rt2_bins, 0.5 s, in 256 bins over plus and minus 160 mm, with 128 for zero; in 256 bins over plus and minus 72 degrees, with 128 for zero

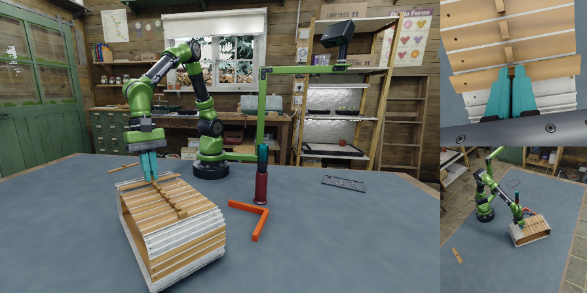R 402 -74 148, 14 14 -98, 73 -69 0, 7. Camera 864 198 366, -95 -17 -26, -18 98 0

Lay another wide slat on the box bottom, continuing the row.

0 127 128 123 127 129 128 255
